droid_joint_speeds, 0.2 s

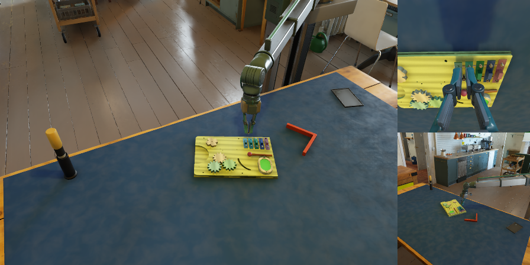R joints 57 82 243 243 6 -72 -32, 599 -805 66, 18 -9 -98, 44 90 0, 7. Torso joints 693. Base. Camera 1315 -1388 872, -66 33 -67, 45 89 0

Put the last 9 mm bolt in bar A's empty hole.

[0.01, -0.05, 0.004, 0.004, 0.01, 0.09, 0.00, 0.93, 0.000, 0.000, 0.000, 0.00]
